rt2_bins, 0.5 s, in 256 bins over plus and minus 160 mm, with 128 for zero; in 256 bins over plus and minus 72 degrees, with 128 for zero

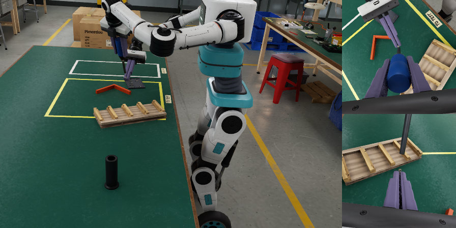R 487 -15 119, 14 82 -55, 99 -17 0, 2. L 504 80 280, -8 -45 -89, -90 42 -13, 35. Base. Camera 314 1519 724, -4 -89 -46, -100 0 7

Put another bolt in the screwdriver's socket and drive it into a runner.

0 128 128 128 128 128 128 255 127 121 115 128 128 128 255 128 128 128
